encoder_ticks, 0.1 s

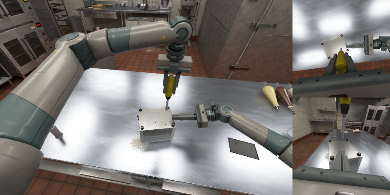R joints 47 44 -66 88 -44 49 -82, 595 -76 179, 0 96 -28, 100 -2 -9, 2. L joints 95 12 -83 90 -86 98 79, 597 -26 367, 0 0 -100, 0 -100 0, 32. Torso joints 782. Camera 139 11 751, 71 11 -69, 15 -99 0
2581,2545,1300,3053,1545,2607,1116,2,3126,2181,1109,3070,1075,3169,2945,32,782

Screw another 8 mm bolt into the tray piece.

2568,2514,1319,3047,1541,2602,1063,0,3117,2171,1103,3065,1064,3159,2949,23,782
